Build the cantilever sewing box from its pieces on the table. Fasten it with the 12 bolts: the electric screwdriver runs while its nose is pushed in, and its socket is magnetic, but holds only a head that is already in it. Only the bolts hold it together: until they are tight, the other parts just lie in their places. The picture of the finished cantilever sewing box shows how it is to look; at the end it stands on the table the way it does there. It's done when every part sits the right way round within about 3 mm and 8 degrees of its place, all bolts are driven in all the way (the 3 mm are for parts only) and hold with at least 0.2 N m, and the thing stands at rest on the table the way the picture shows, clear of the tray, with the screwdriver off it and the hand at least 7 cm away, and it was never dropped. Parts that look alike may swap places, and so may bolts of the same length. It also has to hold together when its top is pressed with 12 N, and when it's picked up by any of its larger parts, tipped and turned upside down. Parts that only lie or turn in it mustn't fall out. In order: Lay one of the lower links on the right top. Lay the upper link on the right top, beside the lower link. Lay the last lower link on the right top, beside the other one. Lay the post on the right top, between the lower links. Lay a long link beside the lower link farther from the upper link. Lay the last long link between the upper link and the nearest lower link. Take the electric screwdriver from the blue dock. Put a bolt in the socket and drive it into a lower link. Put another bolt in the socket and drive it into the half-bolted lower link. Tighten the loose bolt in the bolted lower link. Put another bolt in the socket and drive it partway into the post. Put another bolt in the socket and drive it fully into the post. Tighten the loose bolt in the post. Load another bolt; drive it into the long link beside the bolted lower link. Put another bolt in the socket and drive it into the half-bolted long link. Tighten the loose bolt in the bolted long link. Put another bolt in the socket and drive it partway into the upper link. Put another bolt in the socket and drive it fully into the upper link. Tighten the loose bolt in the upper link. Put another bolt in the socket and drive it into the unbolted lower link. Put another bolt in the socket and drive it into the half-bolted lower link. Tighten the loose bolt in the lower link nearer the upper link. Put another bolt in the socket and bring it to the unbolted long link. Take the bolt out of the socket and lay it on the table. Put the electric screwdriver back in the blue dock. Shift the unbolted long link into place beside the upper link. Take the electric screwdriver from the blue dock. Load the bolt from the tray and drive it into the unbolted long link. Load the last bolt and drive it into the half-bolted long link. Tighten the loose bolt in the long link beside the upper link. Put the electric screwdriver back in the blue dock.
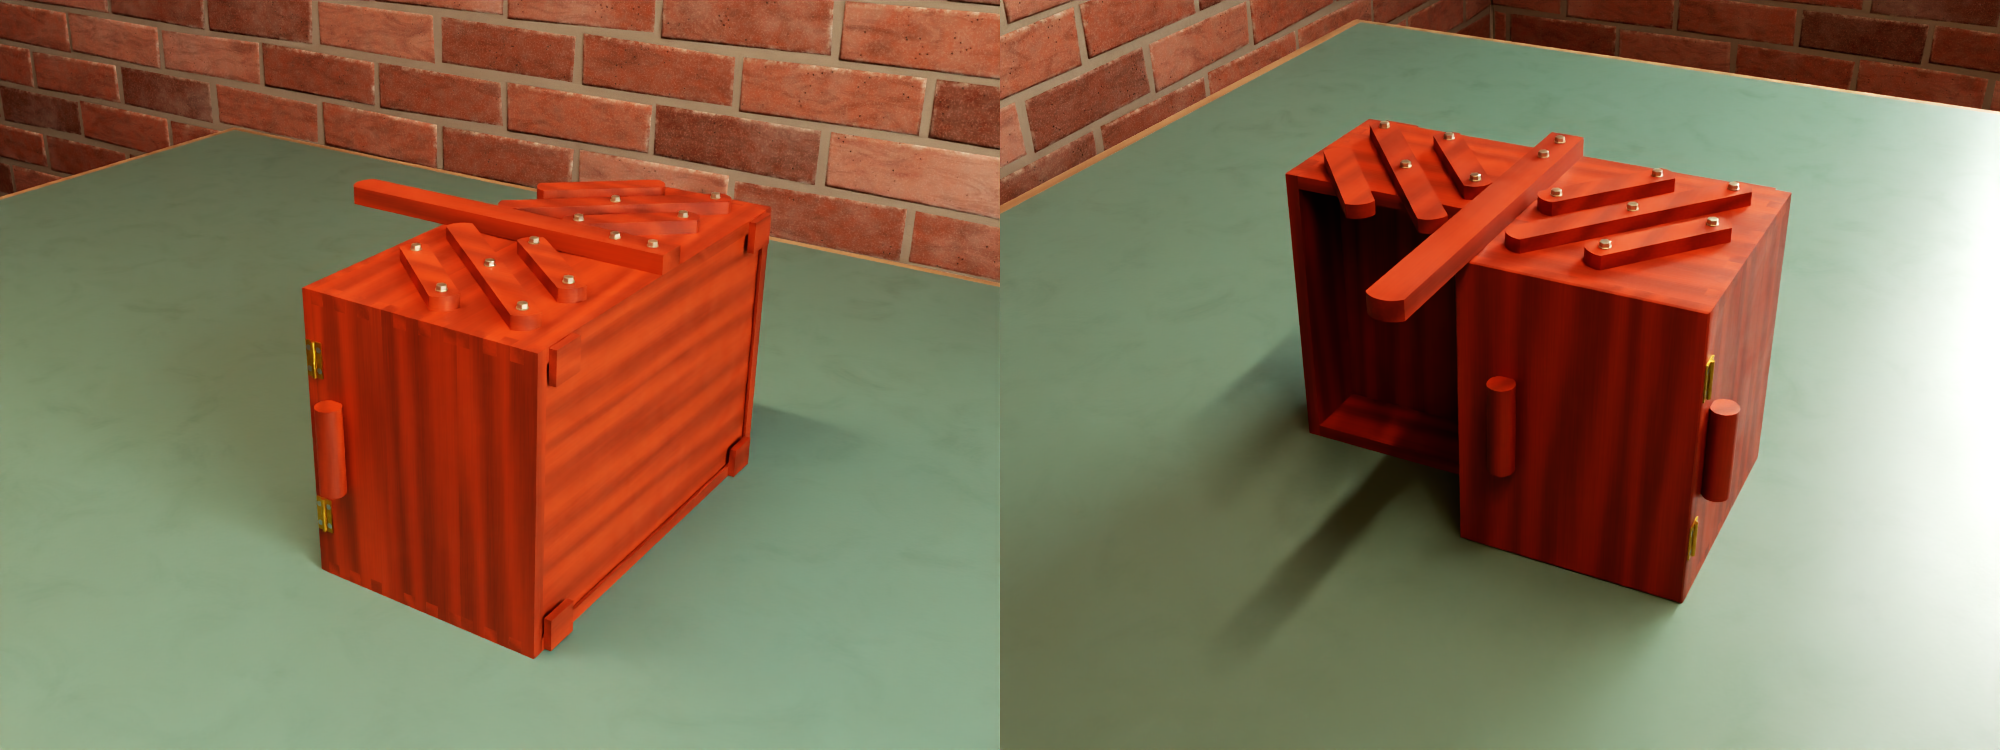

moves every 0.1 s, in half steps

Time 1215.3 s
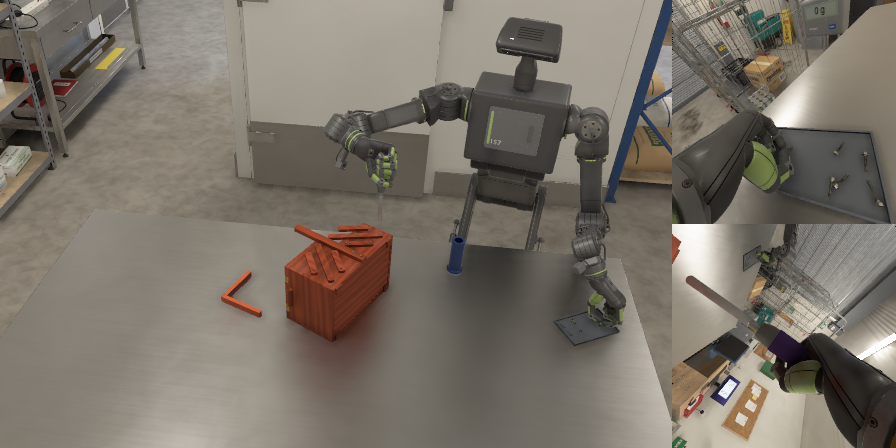C537 R532732608508513401599510510000t535564603i520537569m505535569r490532564l479538554e516754717 L686835587486595474420505560000t518460604i519446606m506456572r490460564l479461558e703817680

Rr499511488 L501500502i501506497m500500497r500500497
Lt500498500i500502500m500500497r500500497l501500497
Rm500508490 Lt500496498i500504498m500500497
Rr500511489 Lt501492495i502508495m500500497r500500497
Lt501491495i502509495m500500497r500500497l500500498
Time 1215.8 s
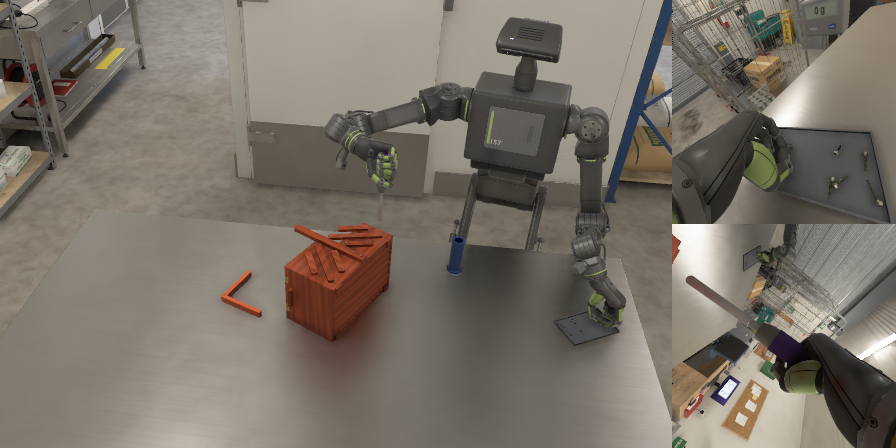C537 R532732608508513401599510510000t535564603i520537569m505535569r491532564l479538554e516754716 L686834587486595474420505560000t518459604i521446606m506456568r490460560l480461554e703817680

Rm501508490 Lt501490495i501510495m500500497l500500498
Lm500500497r500499498
Lt502490494m500500497r500499498l500499499
Lm500499498l500499499
Lt503493496i499506496r499499499
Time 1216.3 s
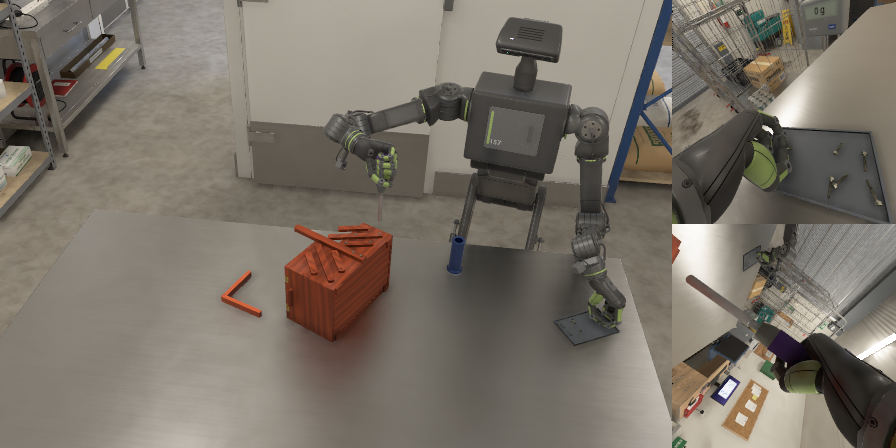C537 R532732608508513401599510510000t535564603i520537569m506535569r491532564l479538554e516754716 L686834587486595474420505560000t517459605i522447607m506456564r490460557l479460552e703817680

Rl500501500 Lt503496498i498503498m500499501r499498500l500499500
Lt502499499i497501499m500500503r500499502l500499501
Lm500501504r500500503l500500503
Rr499510488 Li500502499m500501504
Rm500508490l501500500 Lt501497499i500503499r500500502
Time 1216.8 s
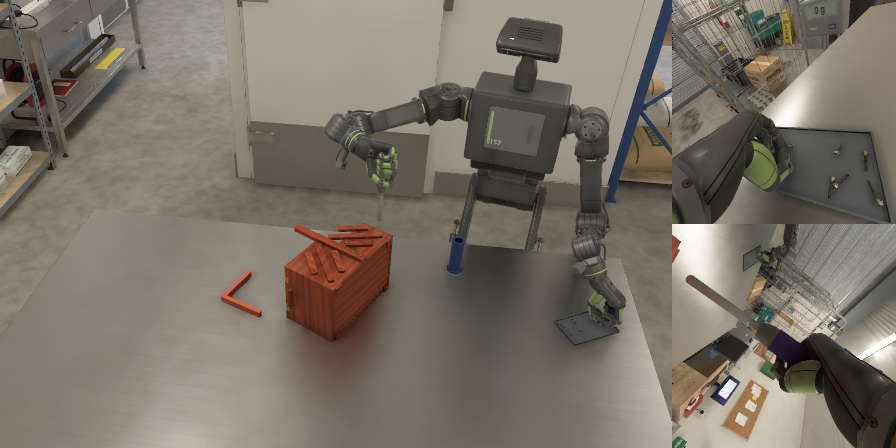C537 R532732608508513401599510510000t535564603i520537569m506535569r491532564l479538554e516754716 L686834587486595474420505560000t518459605i519446607m506456568r490459560l478460555e703817680

hold
Lt501496498i501504498
Rl500499500 Lt501495498i501505498m500500499r500500499
Li501506497l500500499
Lt501494497
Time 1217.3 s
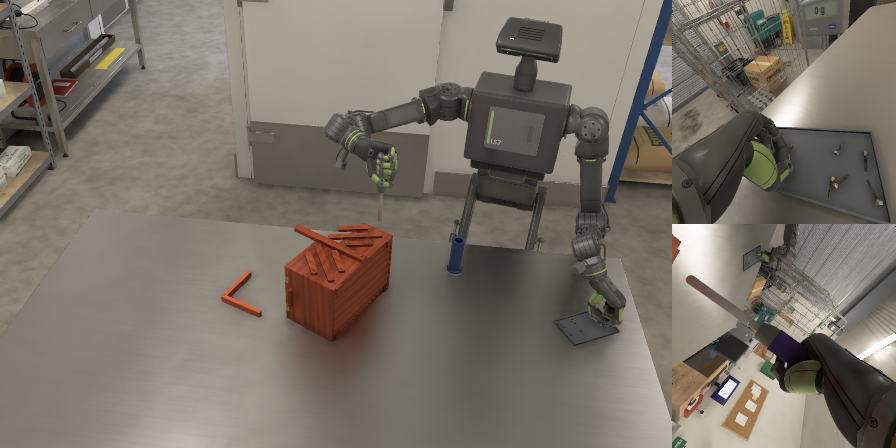C537 R532732608508513401599510510000t535564603i520537569m506535569r491532564l479538554e516754716 L686834587486595474420505560000t518459605i519446607m506456568r490459560l478460555e703817680

Lt501493496i501507496m500499499
Lr500499499
Rm499508491 Lt501492496i501508496m500499499l500500499
Li502508495m500500499r500499498
Lt502491495i502509495m500500498l500499499
Lt502490494
Li501510494r500500499l501499499
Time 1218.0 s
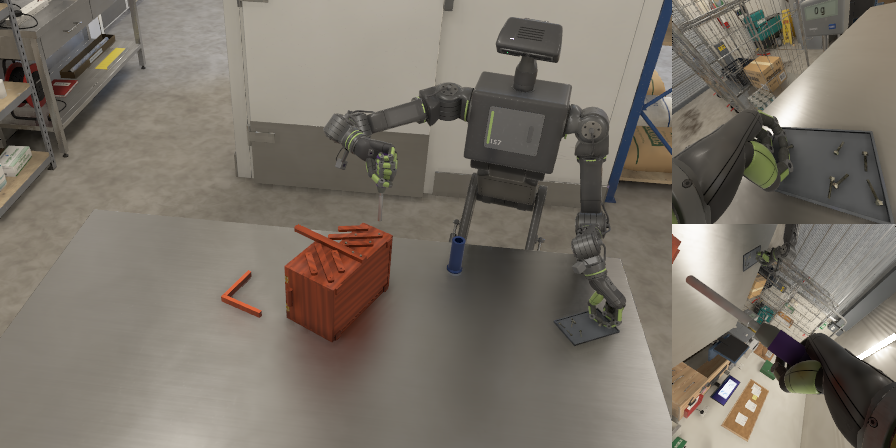C537 R532732608508513401599510510000t535564603i520537569m505535569r491532564l479538554e516754716 L686834587486595474420505560000t519459605i521446607m506456565r490458558l478459553e703817680

Rr498510489 Lt501489493i499511493m500500499
Rm500508490 Lr500499498l500500499
Lt502488493m500499499l500500499
hold
Li501511493m500500499
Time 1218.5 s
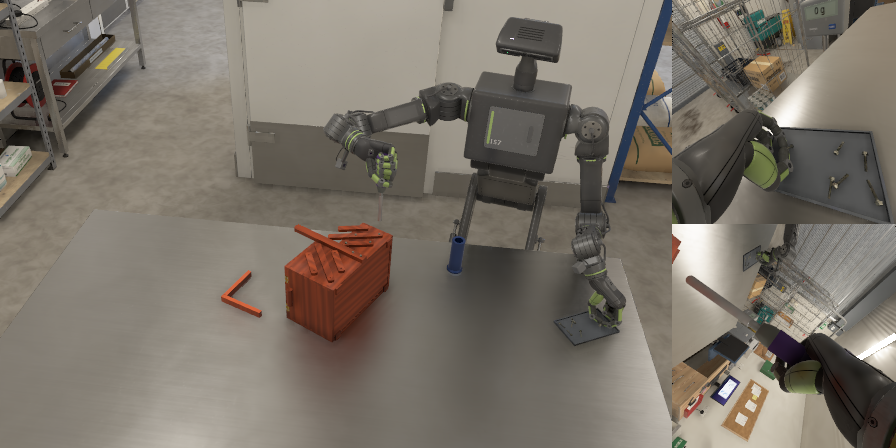C537 R532732608508513401599510510000t535564603i520537569m505535569r490532564l479538554e516754716 L686834587486595474420505560000t519459605i521446607m506455563r490457556l478459551e703817680

Rm501508490r499511489 Lm500500499
hold
Rr500511489l500501500
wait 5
Rl501499501
R508496501m500508490r499510488
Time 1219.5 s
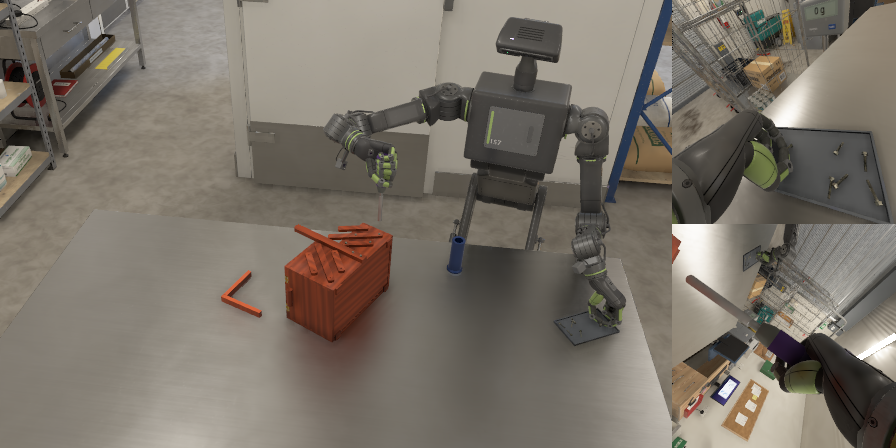C537 R532732608508513401599510510000t535564603i520537569m506535569r491532564l479538555e516754716 L686834587486595474420505560000t518459605i519446607m506455563r490457556l478459551e703817680

R520496499 L501496502
R536498496502498499500l501500500 L501490502
R553498495500496497500 L503480500
R565498493500496497500 L501468502498502501500
R575498493500496497500 L497454505499510506500
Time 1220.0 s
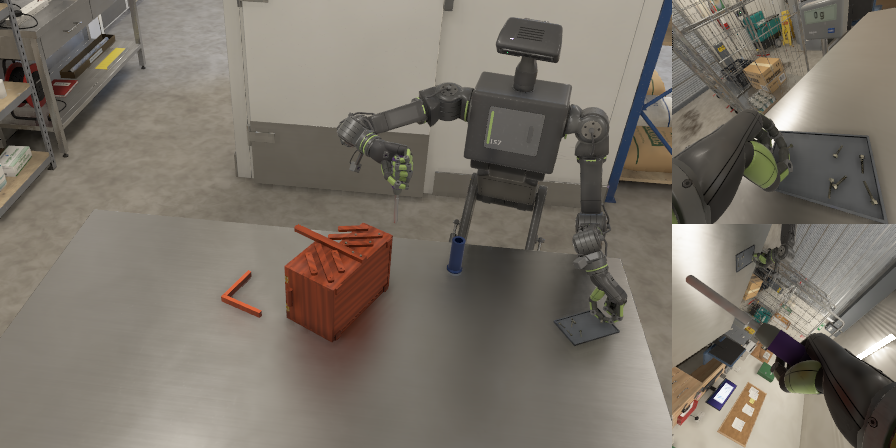C537 R544732606511513401599508512000t535564603i520537569m506535569r491532564l479538555e517755715 L685829587485595474421504561000t518459605i519446607m506455563r490457556l478459551e703817679

R579498492502494496500 L491452508498520510500
R583500491502494496500l500500499 L485464510497530515500
R585498490502494496500 L480476511497538518500
R582500492502494496500m499508490 L479482512495542519500
R582500492500494497500l500501500 L477484513495542519500
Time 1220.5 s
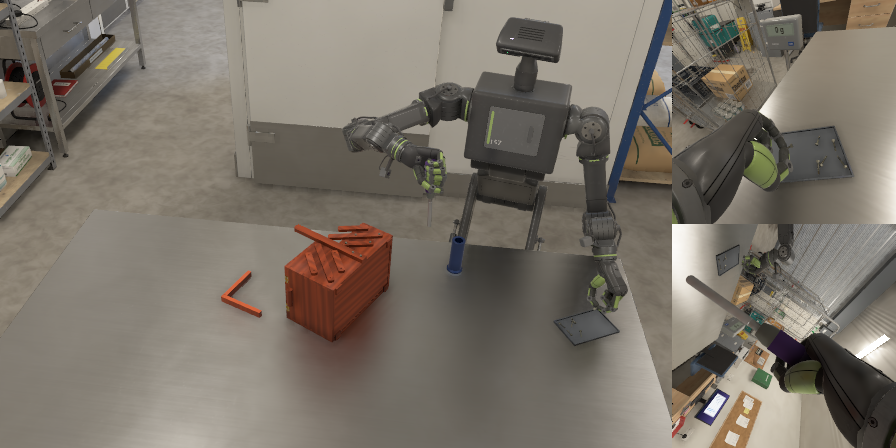C537 R564733603516513402598505517000t535564603i520537569m505535569r491532564l479538554e519756710 L680822589466591478441497581000t518459606i519446607m506455563r490457556l478459551e709817681

R582500492500496497500 L476484512497540521500e536494509
R580496491501496494500 L478486511498540520500
R582498489501494494500 L478486511495540519500
R582498489500494497500 L475488510495540519500
R580498491500494497500 L475488510497540521500
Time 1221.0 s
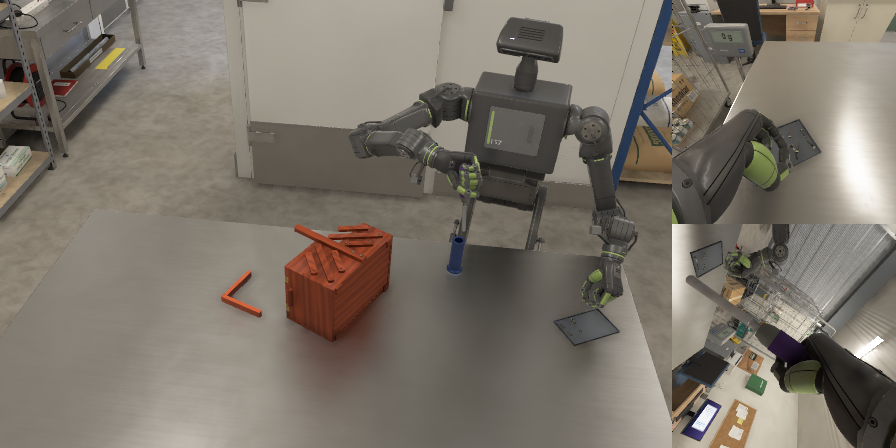C537 R586733599521512403598501521000t535564603i520537569m505535569r491532564l479538554e524756701 L672818593445583493476492597000t518459606i519446607m506455563r490457556l478459551e717815682

R580498491502494496500m500508491 L475484510497540521500
R580500491502494496500l501499500 L472486513497540521500
R580500493502496496500 L469484513496538524500
R580500493502496496500 L465484514497536528500
R577500493499494496500m501508490 L460486518500532531500
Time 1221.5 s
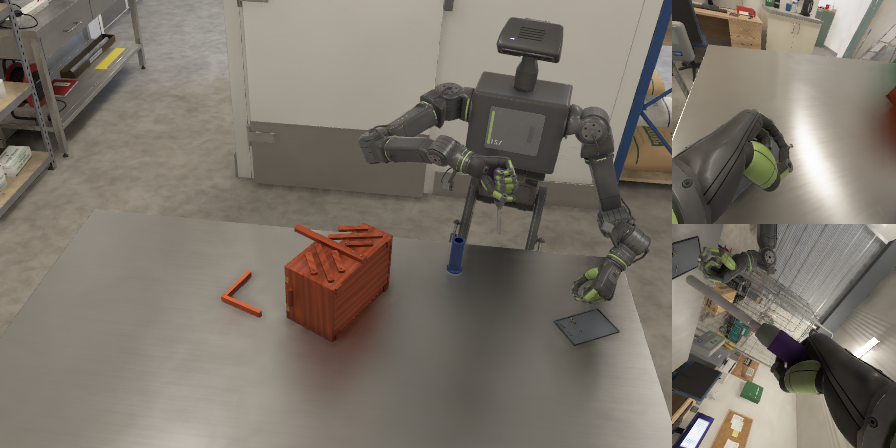C537 R608734596526512404597497525000t535564603i520537569m505535569r491532564l479538554e531754691 L664814596429569514514494599000t518459606i519447607m506455563r490457556l478459551e720813680

R579500492499494496500 L454486520501528536500
R576510492502494496500 L451486522503520539500
R567526494502492493500 L446490526508510540500
R551548496501492492500 L443494529510500541500
R527566498501490492500 L445494527515492540500
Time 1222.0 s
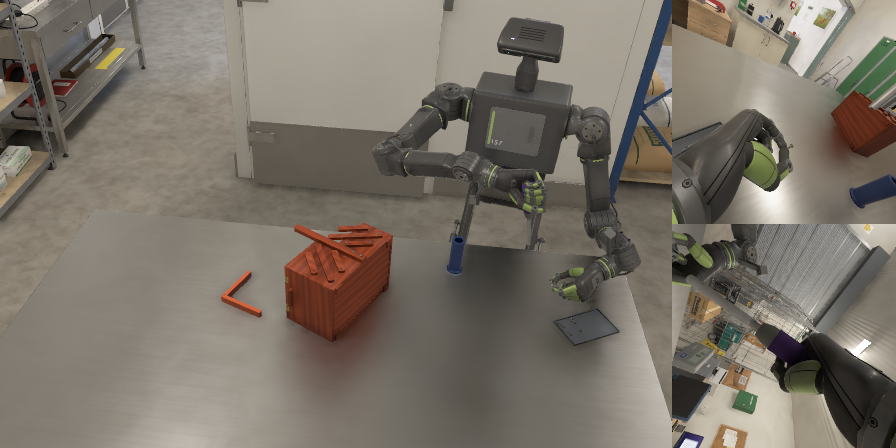C537 R629742593533510406594491533000t535564603i520537569m506535569r491532564l479538554e541758682 L648811603411536528529498596000t518459606i519447607m506455563r490457556l478459551e711817683

R511572501502490493500r499511489l500501500 L446496529516488538500e460520549
R504572502501492494500 L446496529518486540500e481514552
R503558503501494494500 L450494528517486536500e491510546
R504536505500496497500m500508491 L461488522513488528500e497506534
R503514503 L473482514508492519500e501502517
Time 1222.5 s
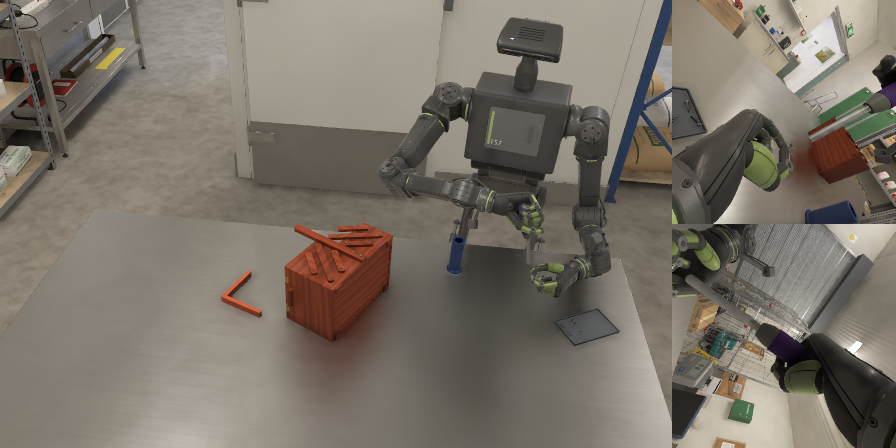C537 R630757593539508408592487538000t535564603i520537569m506535569r491532564l479538554e547776685 L636808609402505520520492598000t518459606i519447607m506455563r490457556l478459551e706821696

R500506503 L485484507e510498502
R500504503 L494486502e516496492
R501502502 L498490501e518496490
R501500502 L498492501
Rm499508491l501499500
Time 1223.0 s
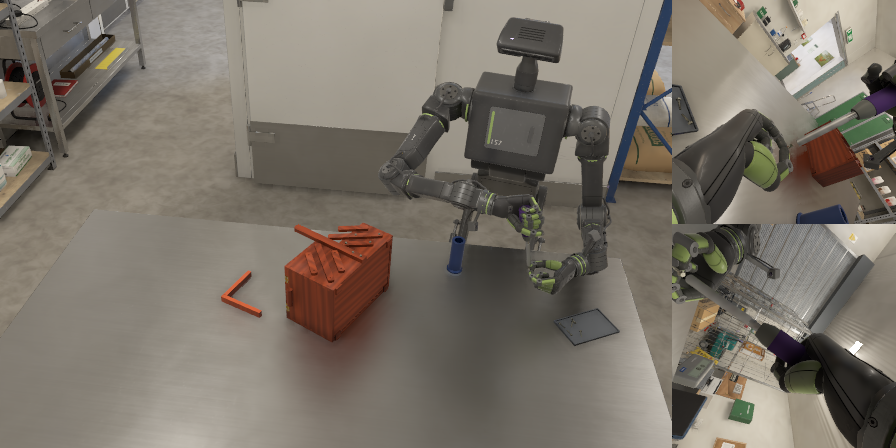C537 R630759593539508408592487538000t535564603i520537569m506536569r491532564l479538554e547777685 L634805610402501519519491598000t518459606i519447607m506455563r490457556l478459551e709820695

Ri500508489 Lt501488492
hold
hold
hold
Rt499503498i501507489
Rm500508490
hold
Rt499503498m501508490
Rt499504498i502507489l500501500
Rt499504497
hold
Rt499502499r498510489
hold
Rt499501500
hold
Rl501499500
hold
Rr499510489
hold
hold
Rm500508490
Ri501507489
Rr499511489
Rl500501500
hold
Rm499508491
Rr500510489
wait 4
Rm500508490l501499500
Rr499510488
hold
hold
hold
Rm501508491
hold
hold
hold
Ri500508489l500501500
hold
hold
hold
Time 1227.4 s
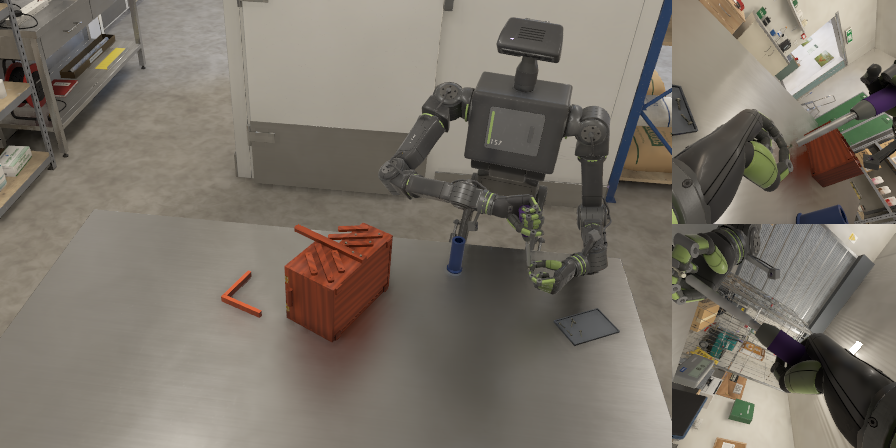C537 R630759593539508408592487538000t535564603i519537569m506536569r491532564l479538554e547777685 L634805610402501519519491598000t518459606i519447607m506455563r490457556l478459551e709820695

Rt499503498m500508490
hold
Ri501507489 L500496503
Rt499503498 L500492503495502497500
Rt499504498r498511489 L501490502491504492500
Rl500499500 L501488502492502494500
R500498503i502507489m499508491 L500490503
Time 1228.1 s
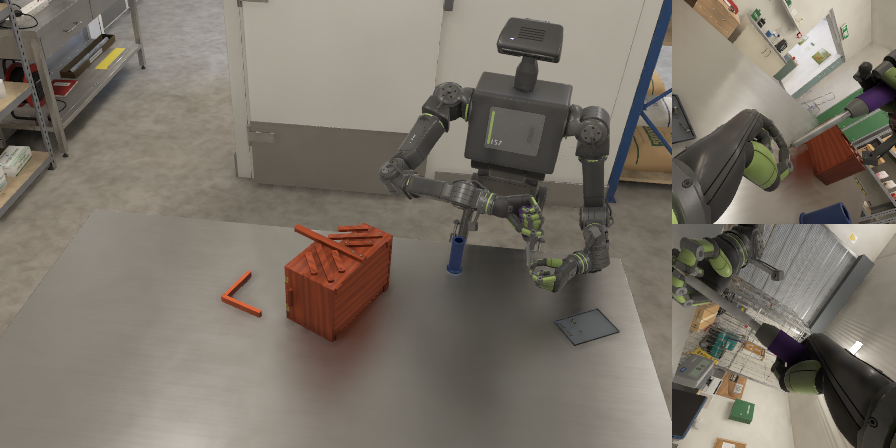C537 R630759593539508408592487538000t535564602i519537569m506536569r490532564l479538555e547777685 L634803610402505520520495598000t518459606i519447607m506455563r490457556l478459551e710820694

hold
Rt499504497 L498494501
Rt499502499 L498494501
Rt499501499r499510489 L498494501
Rm500508490 L498492504
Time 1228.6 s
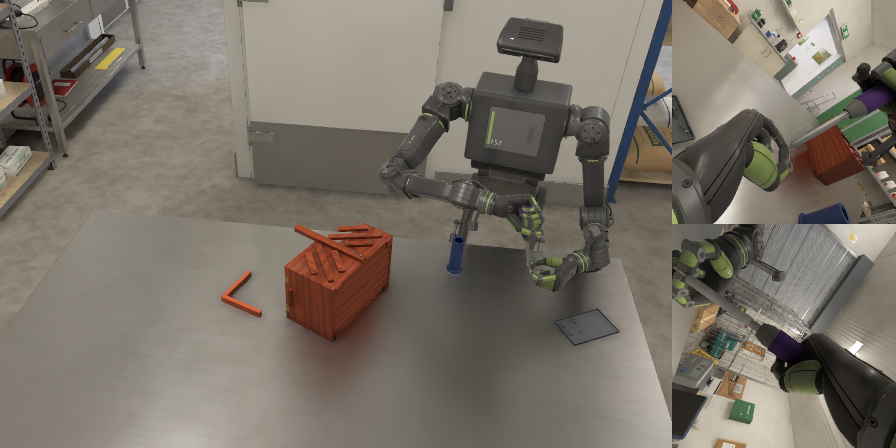C537 R630759593539509408592487538000t535564603i520537569m505536569r490532564l479537555e547777685 L634803610402505520520495598000t518459606i519447607m506455563r490457556l478459551e710820693

L498490504t501488492
Rr500511489
Rm501508491 L498492501
hold
Rl500501500
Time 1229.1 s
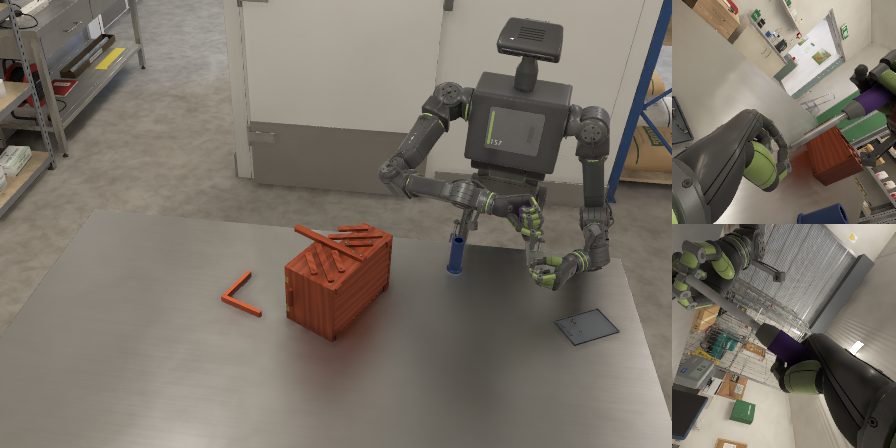C537 R630759593539509409591487538000t535564602i520537569m506536569r491532564l479537555e547776685 L634802610402505520520495598000t516459605i519446608m506455563r490457556l478459551e710820693

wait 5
Ri501507488l501499500
hold
Rr499510489
Rm500508490l500500499
hold
hold
hold
Ri501508489
hold
hold
Rl500500501 Lt504489492
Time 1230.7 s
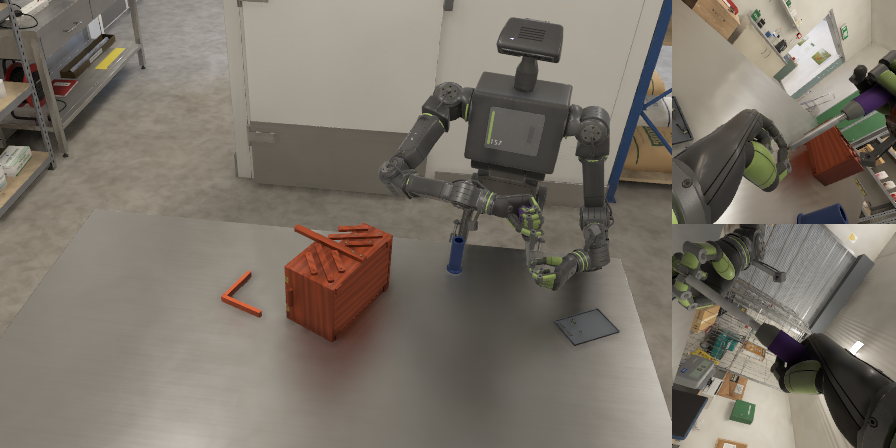C537 R630759593539509409591487538000t535564602i520537569m506535569r491532564l479538554e547776685 L634802610402505520520495598000t516459605i519446608m506455563r490457556l478459551e710820693

Rr498510489
Rt499503499
Rt499502499 Lt503488492
hold
Rm499508491
hold
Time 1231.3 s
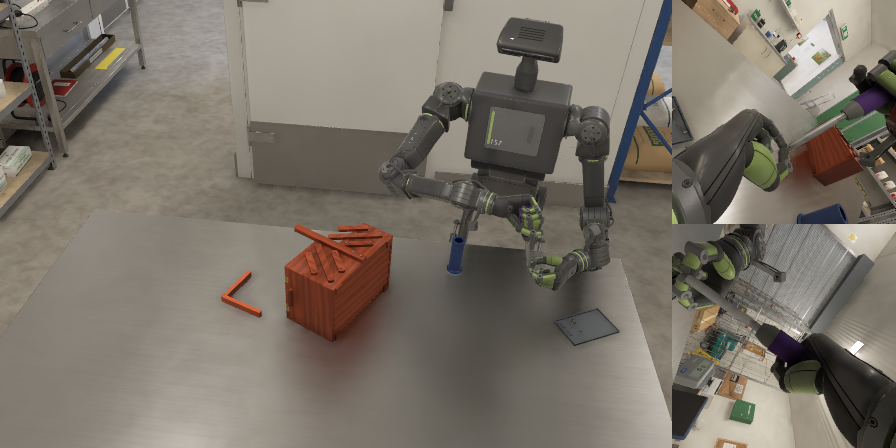C537 R630759593539509409591487538000t535564603i520537569m505536569r490532564l479538555e547776685 L634802610402505520520495598000t518459606i519446607m506455563r490457556l478459551e710820693

Rr500510488
hold
Rm500508491
hold
Rm501508491
Rt499503499
hold
Rt499503498r499511489
Rt499502499l500501499
hold
hold
hold
hold
Rl501499500
hold
Rl501499501
hold
hold
hold
Rm500508490
hold
Rl500501500
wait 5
L497494503
L497492503
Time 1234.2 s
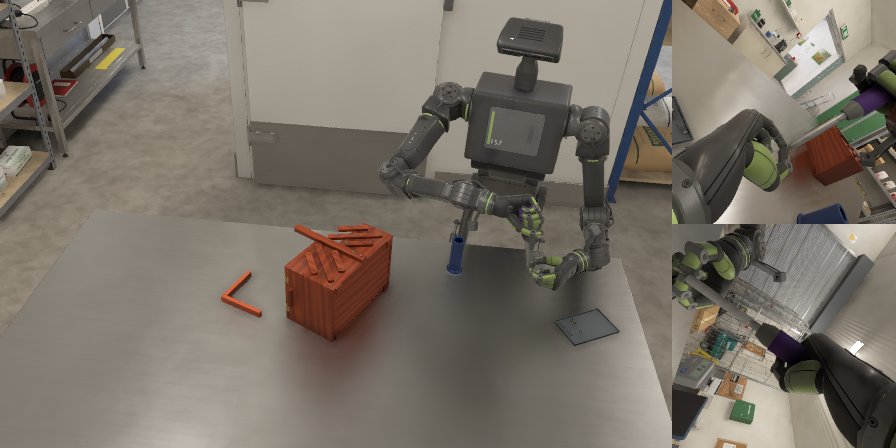C537 R630759593539509409591487538000t535564603i520537569m506536569r491532564l479538554e547776685 L634802610402505520520495598000t518459606i519446607m506455563r490457556l478459551e710820693

L497490503
Rl501499500 L496490501
L494490502
L495490504
L495490504
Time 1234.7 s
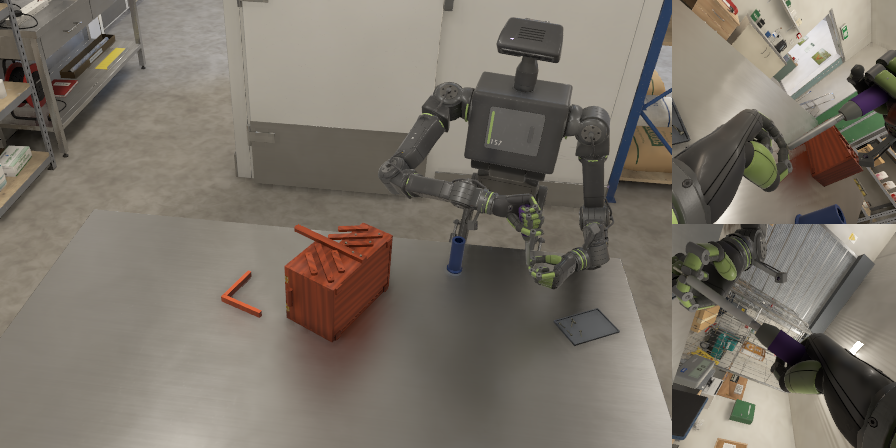C537 R630759593540509409591487538000t535564603i520537569m505535569r491532564l479537554e547776685 L633801610402505520520495598000t517459606i519446607m506455563r490457556l478459551e710820693

Rt499503498i502507489 L497490503
L497488503i502510494
Rt499502498l501501500 Lt503490493
Rt499502499 Lt503489493
Li502511493
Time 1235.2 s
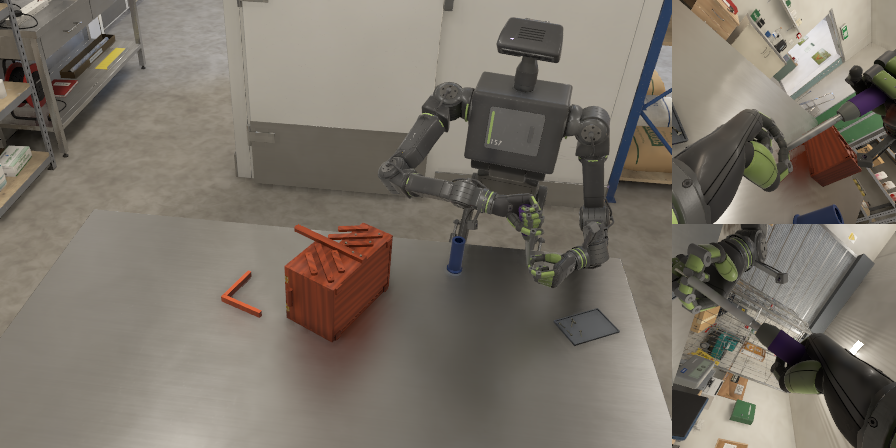C537 R630758593540510409591487538000t535564602i520537569m505535569r491532564l479538554e547776685 L633800610402505520520495598000t518459605i520447607m506455563r490457556l478459551e710819693

Lt502488492
hold
Li502510493
Rl501500501 L498496501
L501500502
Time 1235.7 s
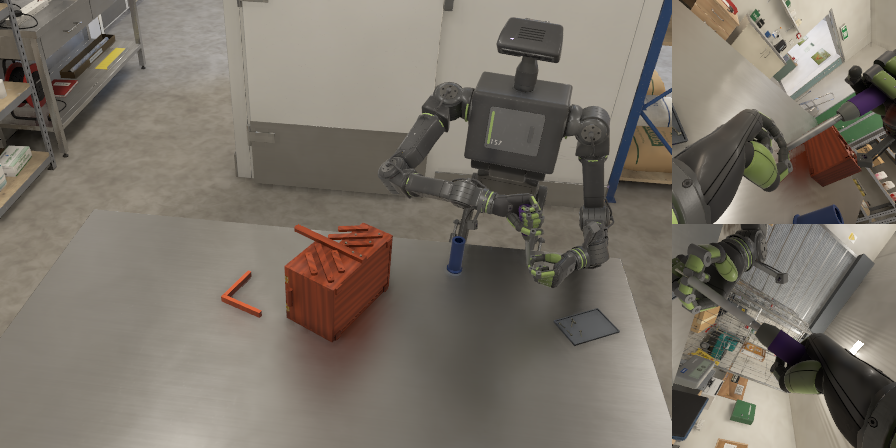C537 R630758593540510409591487538000t535563603i520537569m505536569r491532564l479538554e547776685 L633800610402505520520495598000t518459605i520447607m506455563r490457556l478459551e710819692

L501504502
Ri501507489 L501504502i501511493
L501502502
L501500502
L501500502
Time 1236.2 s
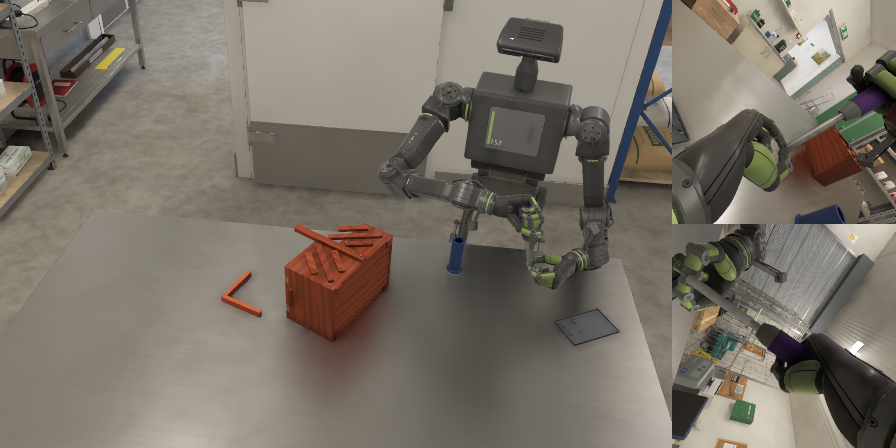C537 R630759593539509409591487538000t535563603i520537569m505536569r491532564l479538554e547776685 L633801610402505520520495598000t518459605i519447607m506455563r490457556l478459551e710820693

hold
Rl500501501
Rr499510488
hold
hold
Rl501500500
Lt503488492
hold
Rl501500499
hold
hold
hold
Rl501499500
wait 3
Ri500508489r499511489
Rm499509491l500500499
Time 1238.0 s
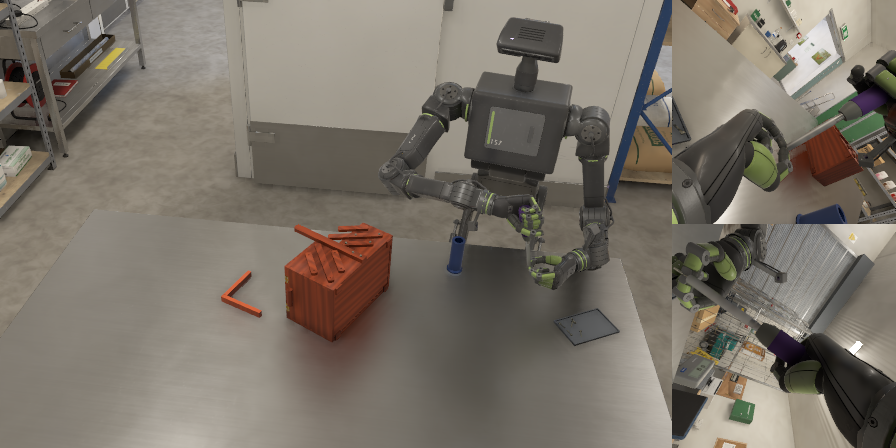C537 R630759593539509408592487538000t535563603i520537569m506535569r491532563l479538555e547777685 L633801610402505520520495598000t518459605i519447607m506455563r490457556l478459551e710820693

hold
hold
hold
Rt499503498i501507489
hold
Rt499504498i502507489m500508490
Rt499504498
Rm501508490
Rt499502499l501500500
hold
Rt499501499
hold
Rl500501501
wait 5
Rl500499500
hold
Rl500499499
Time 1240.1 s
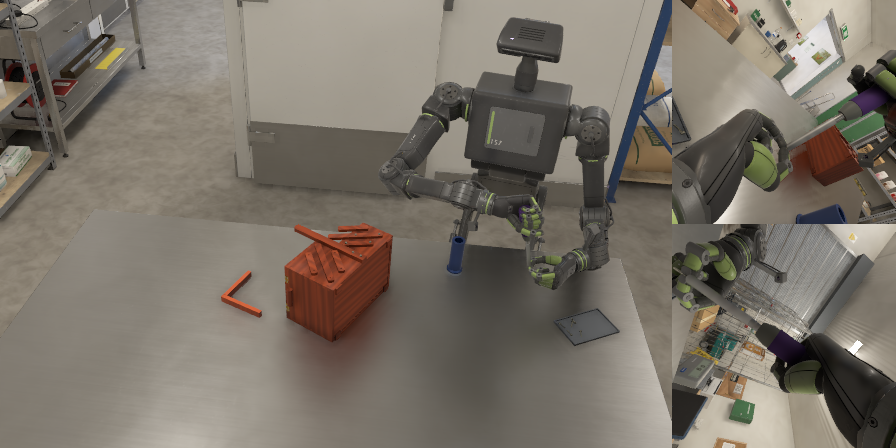C537 R630759593539509408592487538000t535563603i520537569m506536569r491532564l479538555e547777685 L633801610402505520520495598000t518459605i520447607m506455563r490457556l478459551e710820693

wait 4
Rm499508490
hold
Ri501508489l500501500 L501500502
L501502502
Rm500508490
L500500503
hold
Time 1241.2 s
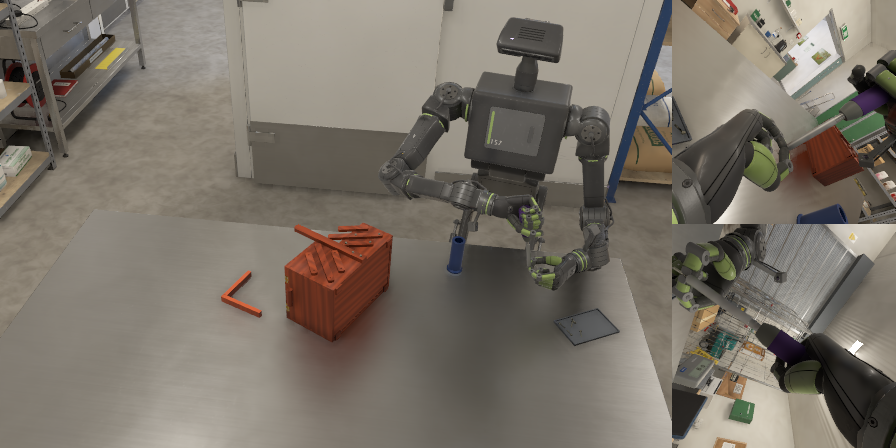C537 R630759593539508408592487538000t535563603i520537569m505536569r491532564l479538554e547777685 L633802610402505520520495598000t519459606i520447607m506455563r490457556l478459551e710820693

hold
hold
hold
Rl501499500
Rm501508490
hold
Rt499502499
Rt499503499
hold
Rm500508490
Rt499502499l500501500
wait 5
Ri501507488
Rm499508490
hold
hold
Rr498510488
hold
Rm500508490
Rr499510488
Rl501499501
hold
hold
hold
hold
Rm501508490
Rl500501500
Rr500510488
Lt501493496i501506496
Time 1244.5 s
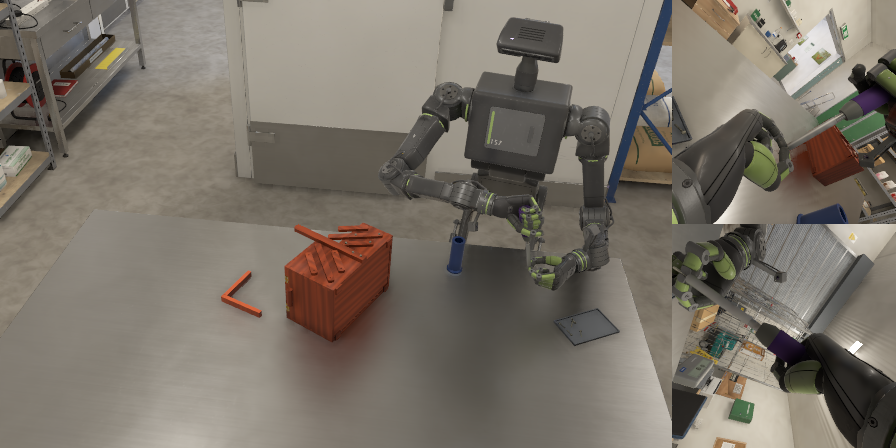C537 R630759593539508408592487538000t535563603i520537569m506536569r491532564l479538555e547777685 L633802610402505520520495598000t519459606i520447607m506455563r490457556l478459551e710820693

Lt500499500i500501500
L501496502t500502500i500498500
Lt500504500i500496500
Ri501508489l501500499
Rm500508491 Lt499503500i499497500m500501503r500501502l500501501
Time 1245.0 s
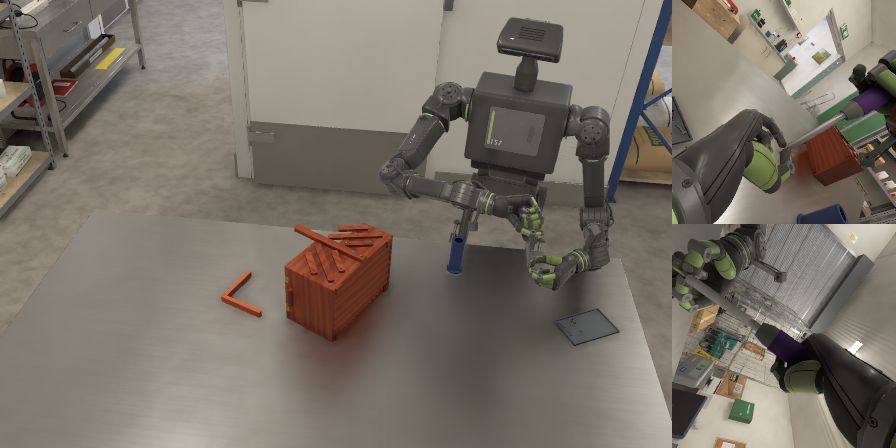C537 R630759593539508408592487538000t535563603i520537569m506535569r491532563l479538555e547777685 L633802610402505520520495598000t519462606i520443607m506455563r490457556l478459551e710819693

Rr499511489 Lt499502500m500501506r500500504l500501504
Rt499503498 L498498501r500501505l500501503
Lm500500506r500503505l501501506
Lt499501501m500500502r500503504
Rt499504497 Lm500500502r500502503
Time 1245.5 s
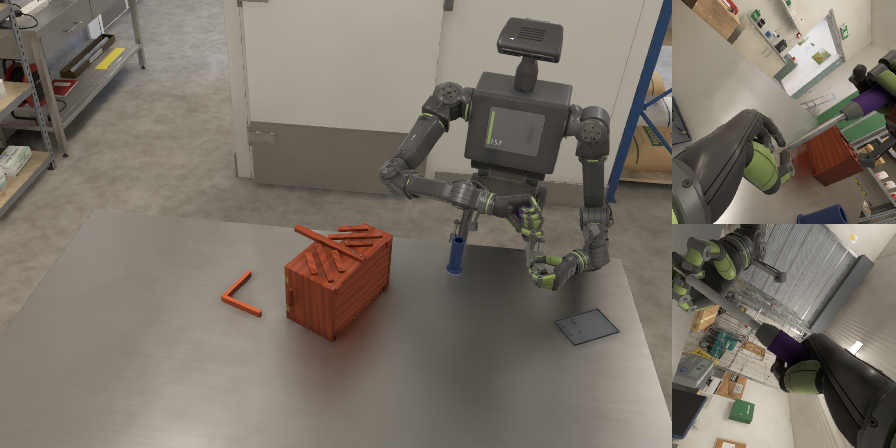C537 R630759593539508408592487538000t535564603i520537569m506536569r491532564l479538554e547777685 L633802609402505520520495598001t518465606i519442607m506456570r490460563l479460558e710820693

Rm499508490 Lm500500502r500500502l500500502
Rt498504497 Lr500500502
L504498502m500500502
Rt498504498l500500501 L508496501m500500502r500500502
L513496500m500500502
R500490503t499503499 L520498499m500500502
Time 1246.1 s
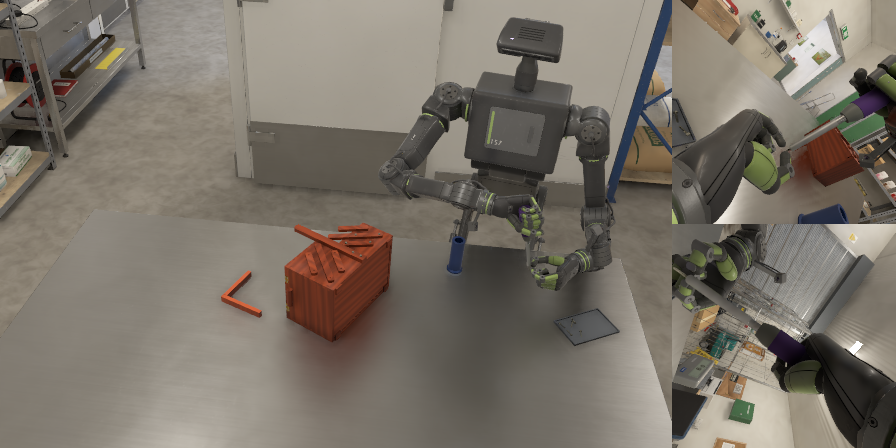C537 R630759593539508408592487538000t534564602i520537569m505536569r491533564l479538555e547777685 L635802609402505520520495598001t518465607i519442607m506456573r490460566l479460559e711819693

R499478506501502504500t500501499l501500500 L529506497499502498500
R501464507499506508500t500501499m500508491 L532508492495508494500
R502448506499510511500r498510489 L534504485490516485500
R504432505500510516500 L532500479485526479500
R502418506500512518500t499502499 L531496475481532474500
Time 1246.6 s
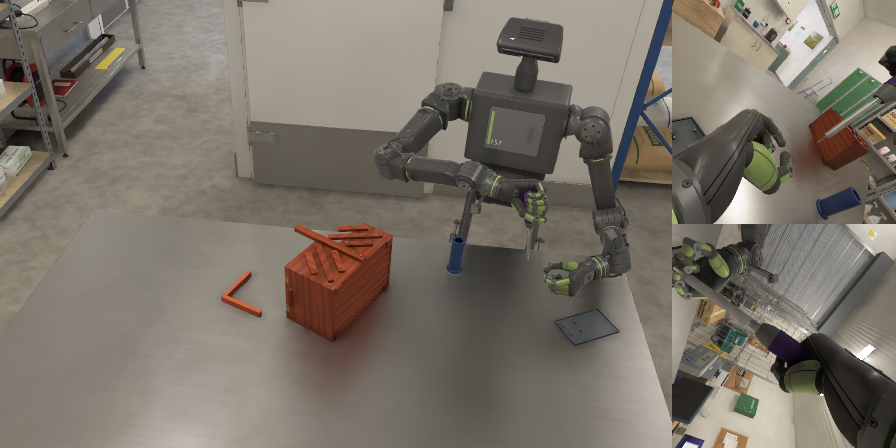C537 R631747593532511406595497532000t535564602i520537569m505536569r490532564l479538555e542761682 L644804605408519533534500594001t518465607i519442607m506456574r490460566l479460559e718816685

R496416508498514520500t499503499m501508490 L530494473480534473500
R484416508500516518500 L530492473480536470500
R464434509501514514500 L528492474482534468500
R438460510502512509500t498504498r499510489 L528492474482530466500
R420484509501510504500t499502499 L529494476485522460500
